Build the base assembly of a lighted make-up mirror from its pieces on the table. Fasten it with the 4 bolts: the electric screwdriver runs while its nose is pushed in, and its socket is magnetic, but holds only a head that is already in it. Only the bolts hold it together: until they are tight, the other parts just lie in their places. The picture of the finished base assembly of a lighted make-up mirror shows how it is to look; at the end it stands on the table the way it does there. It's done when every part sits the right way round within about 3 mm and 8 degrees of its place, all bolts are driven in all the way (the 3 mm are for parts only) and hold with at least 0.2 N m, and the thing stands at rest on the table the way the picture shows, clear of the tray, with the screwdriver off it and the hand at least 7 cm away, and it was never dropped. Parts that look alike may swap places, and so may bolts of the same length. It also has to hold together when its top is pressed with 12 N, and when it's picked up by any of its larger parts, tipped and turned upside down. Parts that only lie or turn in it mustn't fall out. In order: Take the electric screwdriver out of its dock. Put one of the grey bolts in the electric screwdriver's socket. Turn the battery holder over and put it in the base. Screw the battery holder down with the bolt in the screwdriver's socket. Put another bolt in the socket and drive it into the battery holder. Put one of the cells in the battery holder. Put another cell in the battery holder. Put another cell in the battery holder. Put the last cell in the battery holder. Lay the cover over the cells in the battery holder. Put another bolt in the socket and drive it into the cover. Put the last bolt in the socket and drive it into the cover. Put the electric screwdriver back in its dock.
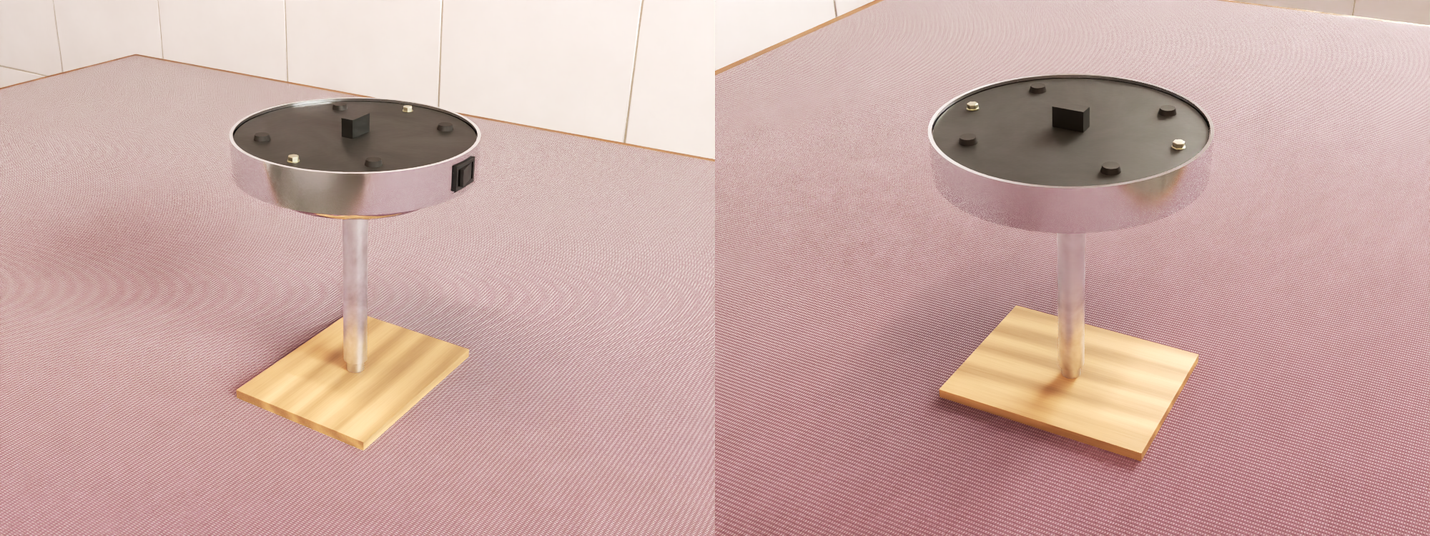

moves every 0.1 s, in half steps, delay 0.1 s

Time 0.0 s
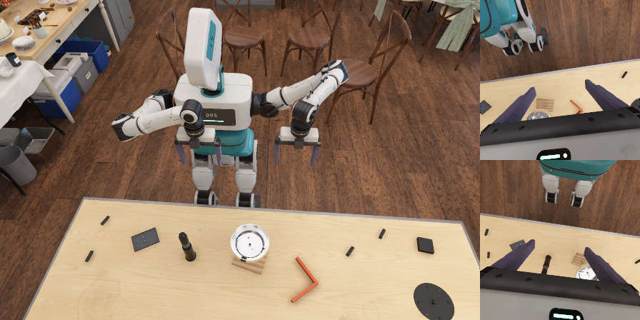C551 R459729430500600501600500490128e391693444 L548730430501600501600499491128e588674493

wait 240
R500498500 L500498500
R500488500 L500488500e500488500
R500472500e500472500 L500472500e500472500
R500462500e500462500 L500462500e500460500
R500462500e500462500 L500462500e500460500
R500472500 L500472500
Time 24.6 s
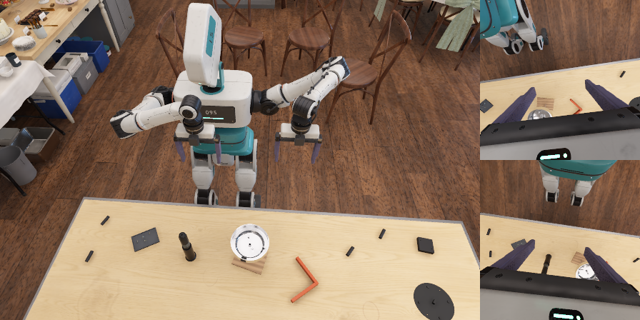C551 R459724430500600501600500490128e391688444 L548725430501600501600499491128e588669493

R500488500 L500488500
hold
hold
hold
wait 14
R504500502502500499500
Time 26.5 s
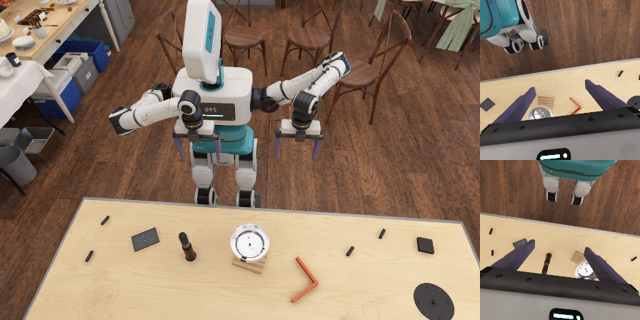C551 R459720430500600501600500490128e392685445 L548721430501600501600499491128e588666493

R509502506504502495500
R514504510506502491500e493502500
R519506516509504488500
R526506524512506485500e489504502
R533504531516506481500e486504504
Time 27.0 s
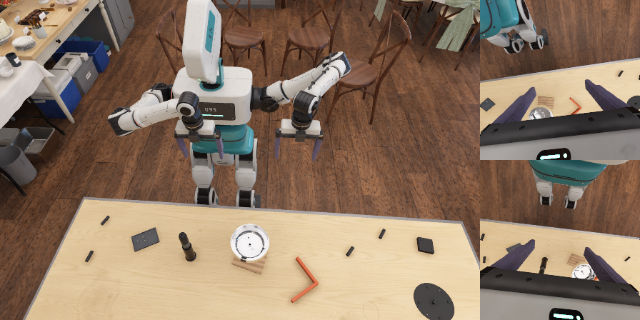C551 R462721433508599507599493488128e391686444 L548721430501600501600499491128e588665493

R540500534520508476500e483506503
R546496540524512474500e481510500
R550490547530516472500e479510501
R554480549535518469500e476512503
R557470550538520467500e473516502
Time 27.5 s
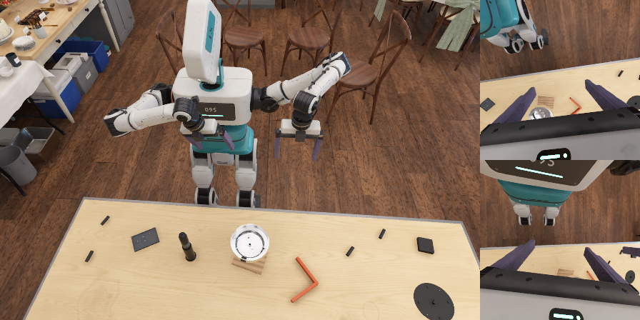C551 R475720444533591526593474473128e386687445 L548721430501600501600499491128e588665493

R558458548544524465500e472516504
R559444546552528466500e470518505
R558428537559532466500e468520506
R554414523563536465500e466520507
R547404504569540467500e464522511
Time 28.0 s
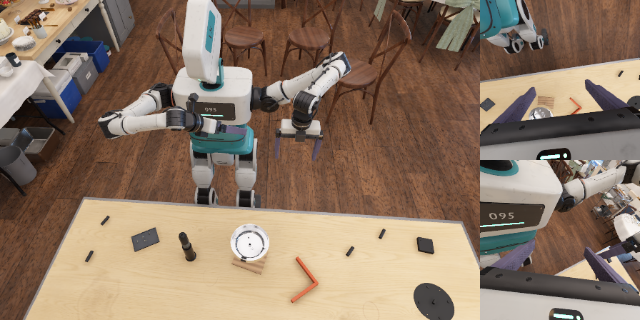C551 R491704455567557547571469436128e379691446 L548721429501600501600499491128e588665493

R539398483577542469500e464524511
R530396458583544470500e464526511
R519400429586546472500e464524513
R505412402592548473500e463526516
R491432376597550478500
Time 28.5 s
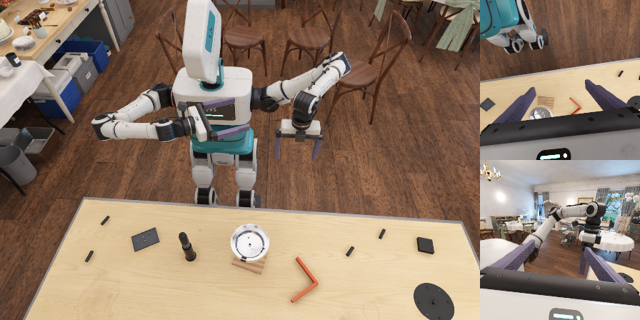C551 R499677444594501534533517407128e370696449 L548721430501600501600499491128e588665493

R476460355601550480500e464526518
R458492342603550481500e463524520
R442530336604550482500
R428568340606552486500
R416600350608552487500
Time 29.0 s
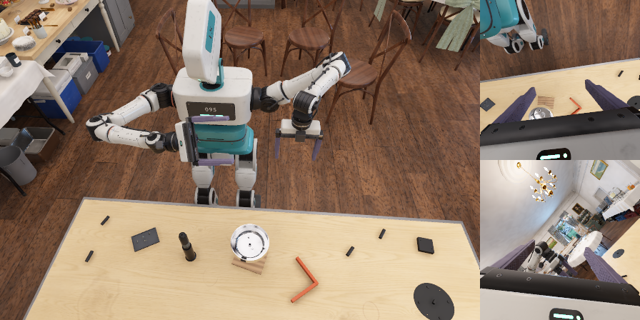C551 R488676402594479473507589454128e360703455 L548721430501600501600499491128e588665493

R404624372604552489500e469512526
R392640398601554492500
R381650426597554494500
R372642453591556495500
R368632476585558497500
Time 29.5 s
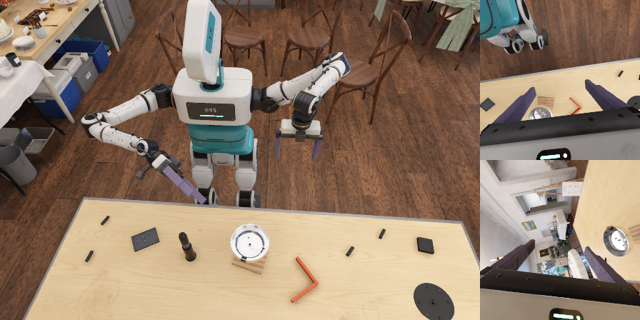C551 R458712375567522429517589543128e351706462 L548721430501600501600499491128e588666493

R366618501580558495500
R367600521573556497500e480482529
R372582540567556498500
R379564552561556500500
R388548563557552500500e485478526
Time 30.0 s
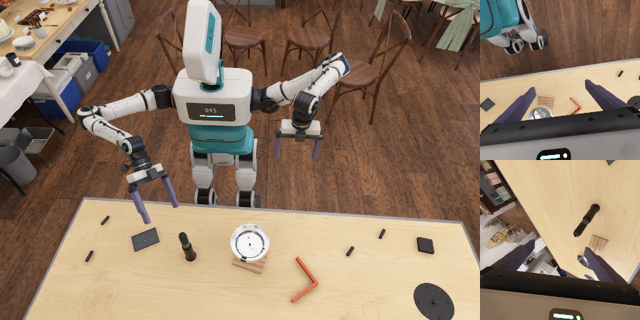C551 R423741381531570436554543572128e345703471 L548721430501600501600499491128e588666493

R396534572552550501500
R408522579548546501500
R420514580543542501500
R431506578540538503500e491482520
R442500576537534503500
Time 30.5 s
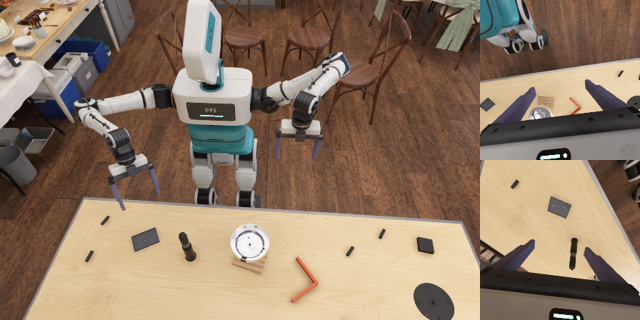C551 R398748402509593465583512554128e340700478 L548721430501600501600499491128e588666493

R449496574533530503500
R457494567528526504500
R465490557525522503500
R472490550521518503500
R477490543518514503500
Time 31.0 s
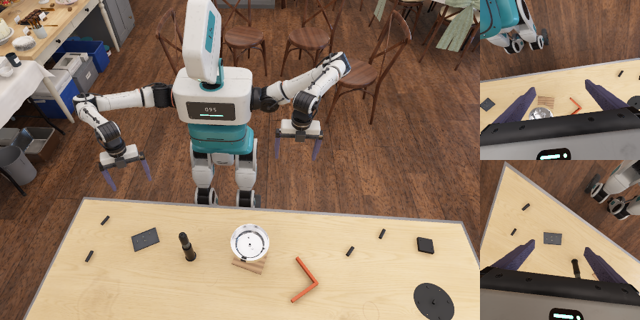C551 R386747421502600491594501533128e338698483 L548721430501600501600499491128e588666493

R482492535515512502500
R489494524511508503500
R494496513506504501500e500490504
R496498505
hold
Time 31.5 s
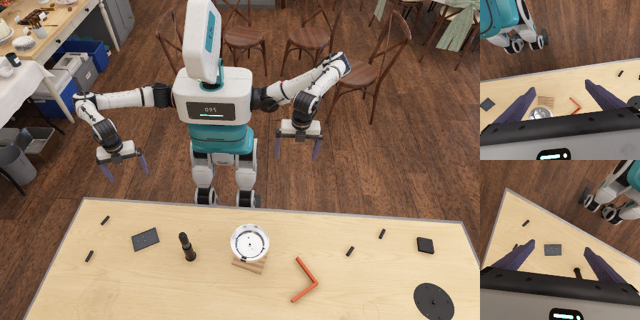C551 R382745428500600501597500525128e337696485 L548721429501600501600499491128e588666493

hold
hold
hold
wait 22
L503500498499498503500
L506500494496498505500
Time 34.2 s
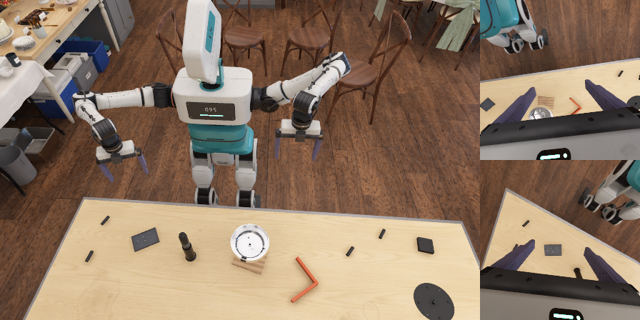C551 R382745428500600501597500525128e337696485 L548721429501600501600499491128e588666493

L509500492495496508500
L513500490493494511500
L516500483491494512500
L516500481489494516500e523534514
L518502479488492519500
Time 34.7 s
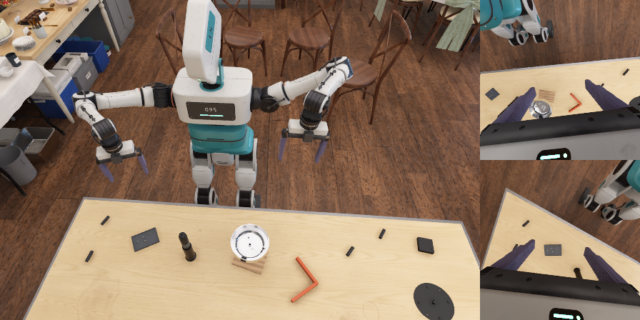C551 R382745428500600501597500525128e337696485 L551721426491599495600509495128e593672496

L519504474488490522500
L517508471487492525500
L515512467485492526500e528568506
L510514463486494527500
L501514457485494528500
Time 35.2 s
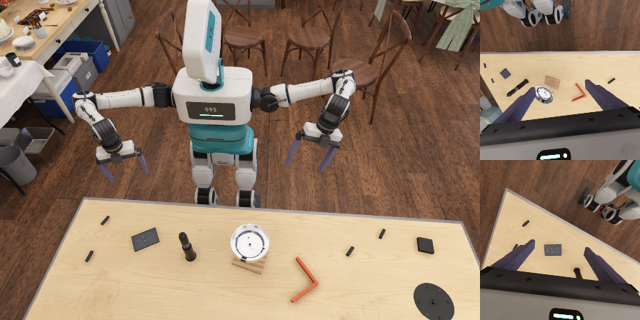C551 R382745428500600501597500525128e337696485 L556723419469593481595532501128e601688499

L492518453486496530500e516588483
L483520447486500530500
L470518444486502530500e500588462
L454516437486504530500e492592449
Re501502497 L438512435487508529500
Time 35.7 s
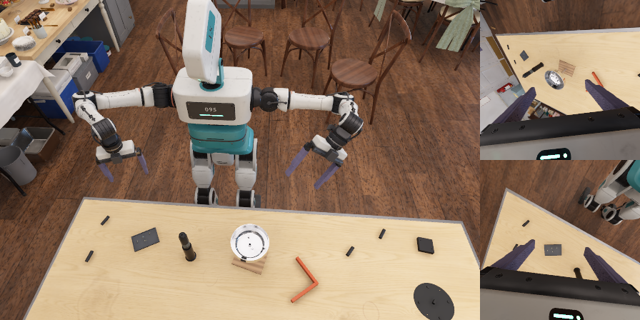C551 R382745428500600501597500525128e337696485 L552728405444577470582558495128e604711493

L422506431486510527500e473578427
L406506432488514526500
L393508437492516521500e452552415
L381518442498518515500e444536410
L370528449503522508500e435524406
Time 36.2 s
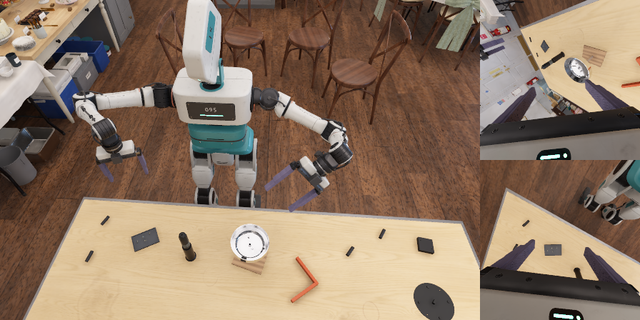C551 R382745428500600501597500525128e337697485 L527731387424559473564574480128e595732471

L360534457503526501500e425510403
L353530469500528493500e419492407
L355530482499526487500e414480415
L358526492497526480500e412466423
L367524498494526475500e409456429
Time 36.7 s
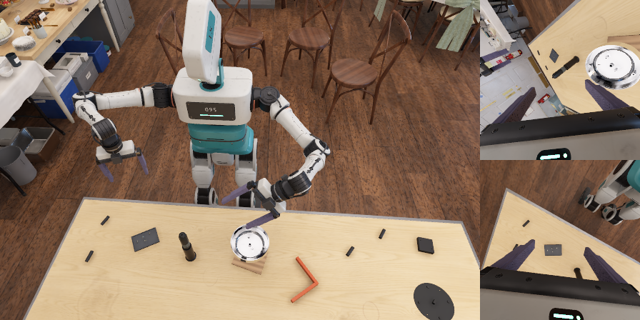C551 R382745428500600501597500525128e337696485 L488739378423563494561571465128e573733445

L381520501489524471500e409448441
L393518503485522469500e412442453
L409516505483520468500e417440465
L426514502482516467500e420440474
L441508499480514468500e426440483
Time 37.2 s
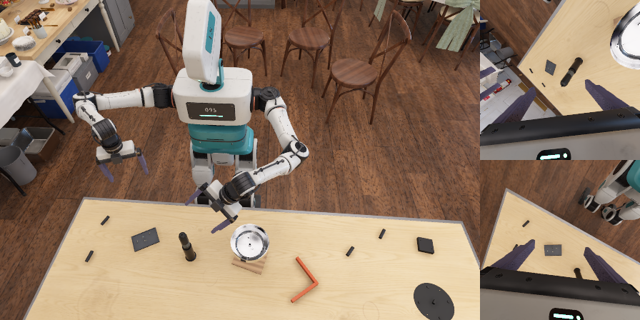C551 R382745428500600501597500525128e337697485 L457743379444583501568547443128e547718430

L451506497479512470500e431444491
L461502494480510472500
L472500489480506472500e444454502
L479492489481506477500
L485492491481506481500e464464506
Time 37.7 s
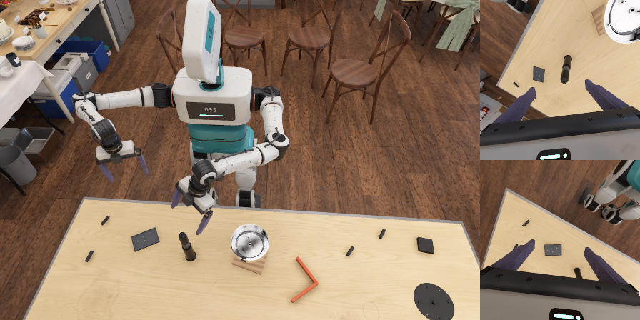C551 R382745428500600501597500525128e337696485 L445744377468594489570515431128e528703428

L489494490486504485500
L492492491490502487500
L495494496493502493500
L498498497495500496500
L499500498e499492503
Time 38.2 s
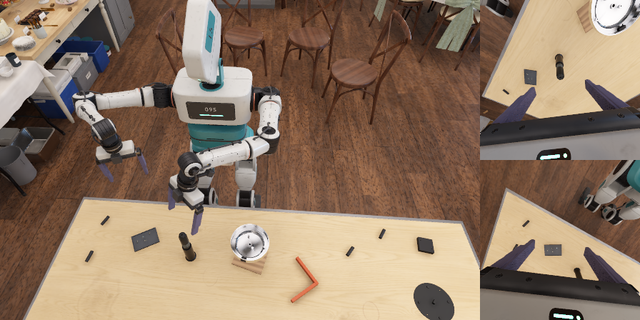C551 R382745428500600501597500525128e337697485 L442742376479596479569499428128e520697429

hold
hold
hold
hold
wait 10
L500510500500500500480
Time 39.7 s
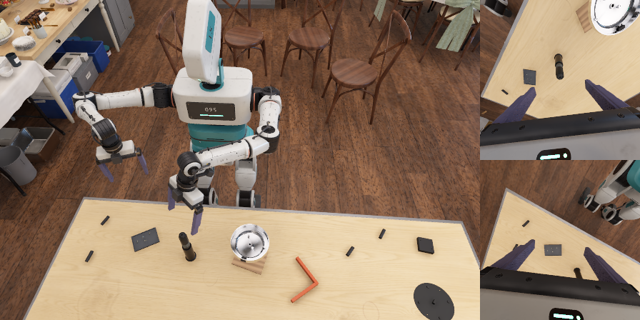C551 R382745428500600501597500525128e337697485 L442742376479596479569499428128e520696429

L500532500
L500552500500500500460
L500562500500500500460
L500558500500500500460
L500542500501500502472
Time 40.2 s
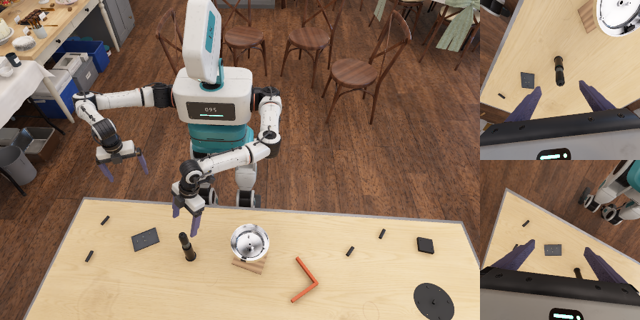C551 R382745428500600501597500525128e337697485 L442754376480596479569499428087e521701428

L500524500
L500510500
hold
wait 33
L498500501500500500492
L496512498
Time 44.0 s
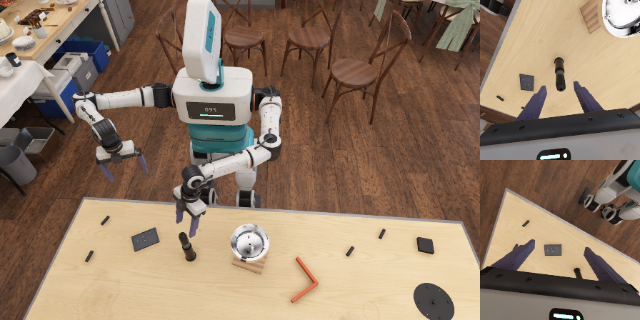C551 R382745428500600501597500525128e337697485 L442758376479596479569499428070e522704428

L493530493500498500486e490508499
L491544489
L490548487500496500500
L490550487
L488546489
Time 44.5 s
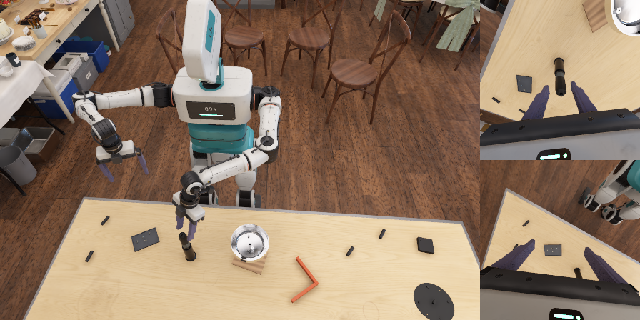C551 R382745428500600501597500525128e337696485 L440767374480596479571500429056e519708427

L489544490
L488542489
L491538489
L493530493
L498520497
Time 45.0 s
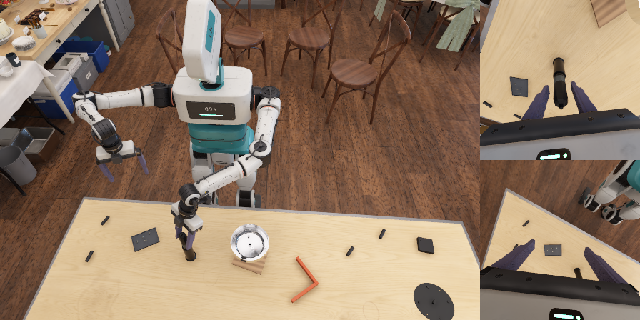C551 R382745428500600501597500525128e337696485 L437779371480596479571500429056e514715428

L499508498
hold
hold
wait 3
L500500500499500498460
L500500500499500498460
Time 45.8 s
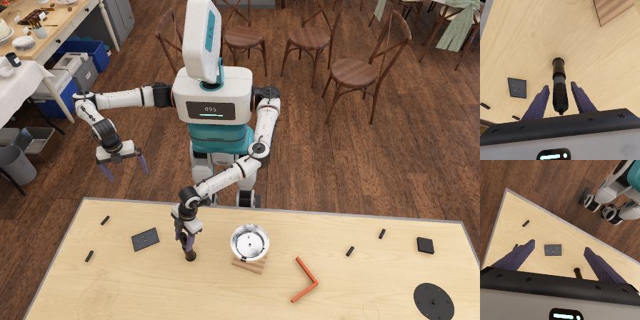C551 R382745428500600501597500525128e337696485 L437781370480596479571499429056e513716428

L500500500500500500460
L500500500500500500460
L500500500500500500467
hold
hold
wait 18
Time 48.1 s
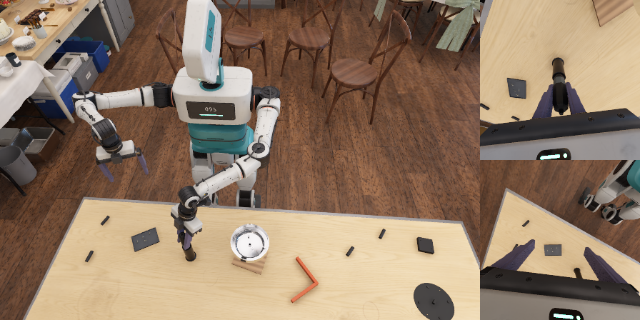C551 R382745428500600501597500525128e337696485 L437781370480596478571499429030e513716428

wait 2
L500496500
L500478500
L501454502
L501434502e504460500
Re502500499 L500424500
L500420500e497458502
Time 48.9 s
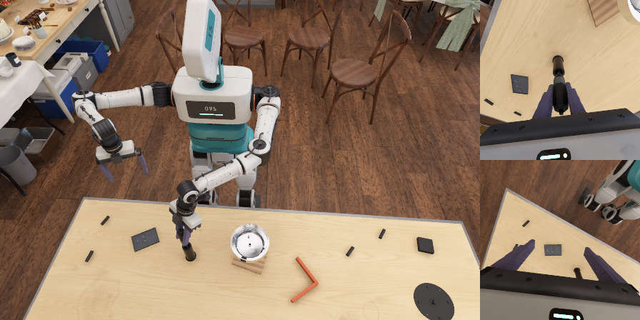C551 R382745428500600501597500525128e337696485 L437771370480596478571499430030e513712428

L498424501
L499426498
L500442500
L501456497
L500472500
